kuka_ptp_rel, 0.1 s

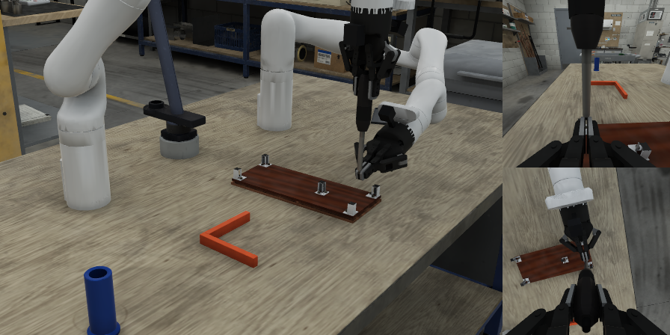R joints 26 38 -19 61 12 82 35, 523 -2 271, 1 1 -100, 98 -21 1, 28. L joints -38 99 -76 99 21 26 87, 523 22 87, 0 -97 -26, -100 0 0, 2. Camera 1074 -1027 571, -58 72 -38, 77 63 1

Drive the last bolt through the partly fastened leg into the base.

R: GRIP(0.0)
L: PTP_REL {A1 0.06, A2 -0.24, A3 0.09, A4 0.05, A5 -0.02, A6 -0.08, A7 -0.14}
L: GRIP(15.6)
